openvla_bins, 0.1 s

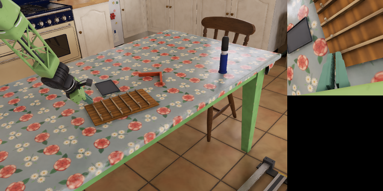R -243 30 1191, 44 46 77, 34 71 -62, 5. Base. Camera 633, -7 -86 -50

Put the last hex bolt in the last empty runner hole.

127 128 128 133 127 130 6 128 128 128
